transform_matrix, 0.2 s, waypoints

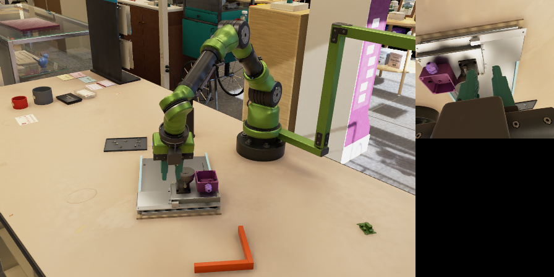R 460 95 125, -13 -28 -95, 86 -51 4, 24. Camera 991 820 658, -60 -67 -44, -75 66 2
matrix: 0.500 0.857 -0.125 0.460 0.811 -0.514 -0.280 0.095 -0.305 0.039 -0.952 0.125; gripper: 0.024

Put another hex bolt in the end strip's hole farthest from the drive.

matrix: 0.429 0.898 -0.095 0.450 0.825 -0.433 -0.363 0.048 -0.367 0.078 -0.927 0.137; gripper: 0.050
